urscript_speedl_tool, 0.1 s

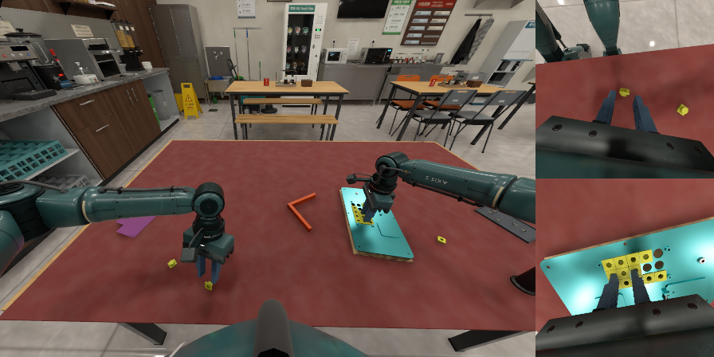R 340 478 410, 0 100 0, 16 0 99, 22. L -150 466 207, -12 94 -32, -93 1 36, 31. Base. Camera 515, 0 61 79, 100 0 0

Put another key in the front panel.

speedl(in_tool([0.000, 0.000, 0.000, 0.00, 0.00, 0.00]), a=5) # right
rq_move(203) # right
speedl(in_tool([0.005, 0.003, 0.061, -0.03, -0.08, -0.01]), a=5) # left
rq_move(184) # left
set_base([0.000, 0.000, 0.00])
